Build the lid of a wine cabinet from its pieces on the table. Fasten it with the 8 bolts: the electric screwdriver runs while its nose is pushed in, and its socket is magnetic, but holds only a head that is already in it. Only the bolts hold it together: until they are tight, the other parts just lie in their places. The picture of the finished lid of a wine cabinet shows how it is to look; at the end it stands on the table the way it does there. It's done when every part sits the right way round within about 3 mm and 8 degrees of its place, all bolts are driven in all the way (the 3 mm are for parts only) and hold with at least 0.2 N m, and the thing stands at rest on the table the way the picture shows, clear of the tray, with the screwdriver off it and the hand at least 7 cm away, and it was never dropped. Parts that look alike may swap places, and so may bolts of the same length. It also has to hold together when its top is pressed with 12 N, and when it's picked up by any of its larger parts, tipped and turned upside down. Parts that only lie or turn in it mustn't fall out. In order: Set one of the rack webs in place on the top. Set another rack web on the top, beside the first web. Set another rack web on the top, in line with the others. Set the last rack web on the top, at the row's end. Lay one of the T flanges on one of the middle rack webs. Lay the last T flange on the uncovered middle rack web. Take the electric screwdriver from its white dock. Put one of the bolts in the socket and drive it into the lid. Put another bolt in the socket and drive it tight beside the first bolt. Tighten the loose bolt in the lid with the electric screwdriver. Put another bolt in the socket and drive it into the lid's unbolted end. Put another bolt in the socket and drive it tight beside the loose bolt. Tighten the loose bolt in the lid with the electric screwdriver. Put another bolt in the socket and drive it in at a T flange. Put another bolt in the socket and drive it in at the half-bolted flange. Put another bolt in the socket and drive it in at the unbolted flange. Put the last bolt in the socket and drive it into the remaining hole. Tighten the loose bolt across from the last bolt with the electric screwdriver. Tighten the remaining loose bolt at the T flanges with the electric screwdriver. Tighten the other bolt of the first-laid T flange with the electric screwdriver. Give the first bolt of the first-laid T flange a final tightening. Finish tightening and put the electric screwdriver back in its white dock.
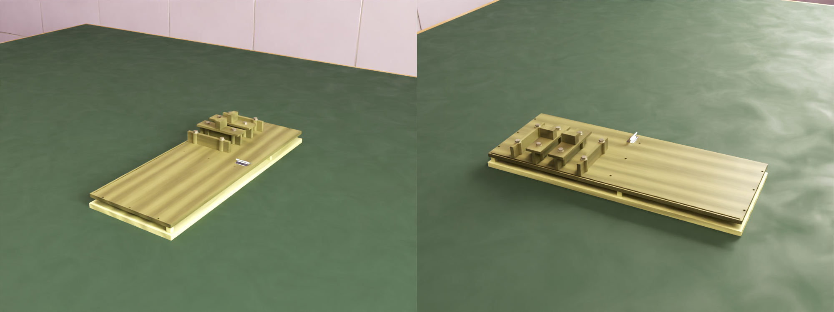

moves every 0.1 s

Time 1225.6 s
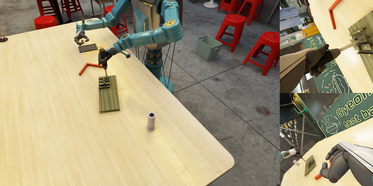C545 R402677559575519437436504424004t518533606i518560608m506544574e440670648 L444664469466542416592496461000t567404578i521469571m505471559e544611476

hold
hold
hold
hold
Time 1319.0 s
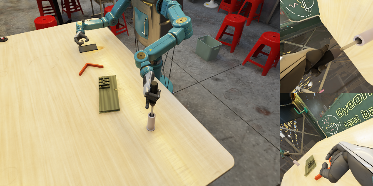C545 R401677559575520437436503424004t518533606i518560608m506544574e440669648 L529651390580539455550497587000t567404578i521469571m505471560e556607477

L501525500
L501525500
L500524500
L500520500
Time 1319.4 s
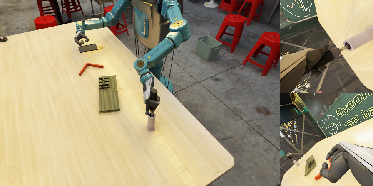C545 R401677559575520437436503424004t518533606i518560608m506544574e440669648 L530661390580539455550497587000t567404578i521469571m505471560e554611477

L500516501
L499511501
L499508501
hold
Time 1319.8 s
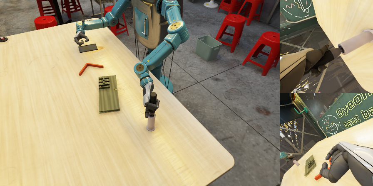C545 R401677559575520437436503424004t518533606i518560608m506544574e440669648 L529666390580539455550497587000t567404578i521469571m505471560e552613477

hold
hold
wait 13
L500500500
L500502500
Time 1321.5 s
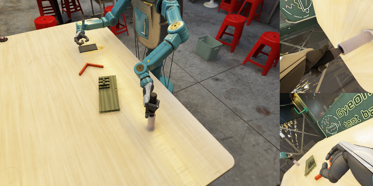C545 R401677559575519437436503424004t518533606i518560608m506544574e440669648 L529666390580539455550497587000t567404578i521469571m505471560e552613477

L500504500
L500505500
L500505500
L500505500
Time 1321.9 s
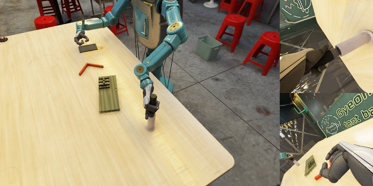C545 R401677559575520437436503424004t518533606i518560608m506544574e440669648 L529669390580539455550497587000t567404578i521469571m505471560e551614477

L499505500
L499505501
L500504501
L500502500
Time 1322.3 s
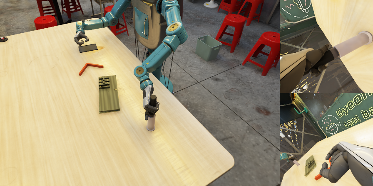C545 R401677559575519437436503424004t518533606i518560608m506544574e440669648 L529670390580539455550498587000t567404578i521469571m505471560e550615477

L500499500
hold
hold
hold
hold
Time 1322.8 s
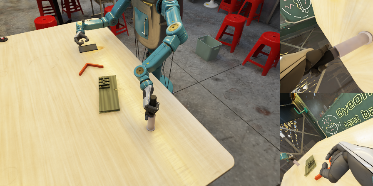C545 R401677559575519437436503424004t518533606i518560608m506544574e440669648 L529670390580539455550497587000t567404578i521469571m505471560e550615477

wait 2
L500500500500500500500i500499497m500497498
Li500487516m500490522
Li501464530m500470543
Li502458528m500448546
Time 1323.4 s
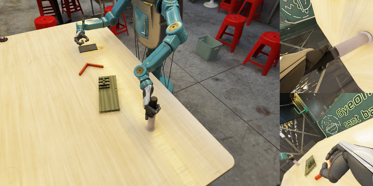C545 R401677560575519437436503424004t518533606i518560608m506544574e440669648 L529670390580539455550497586000t566405579i522448596m505454593e550615477

Lt498500501i502458516m500451528
Lt498500501i501479505m500472510
Li500492501m500491501
Lt499500500i500501500
Li500501500
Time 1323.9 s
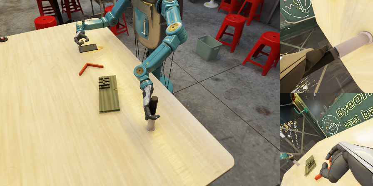C545 R401677559575519437436503424004t518533606i518560608m506544574e440669648 L529670390580539455550497587000t563404580i523419605m505416611e550615477

hold
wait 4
L500500500
L497500501
L493499503t501500500
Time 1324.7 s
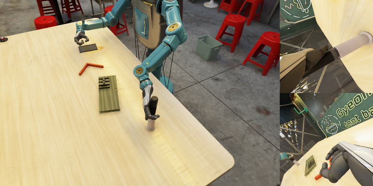C545 R401677559575519437436503424004t518533606i518560608m506544574e440669648 L528670390580539455550497587000t563404580i523419605m505416611e550615477

L484498506
L473496509
L462496511
L456494513
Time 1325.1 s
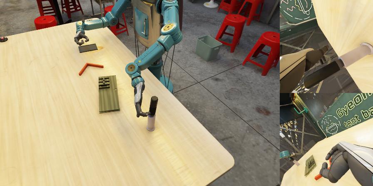C545 R401677559575520437436503424004t518533606i518560608m506544574e440669648 L516668394580539455550497587000t564404580i523419605m505416611e543615477

L461486512
L472475508
L485470504
L492470502
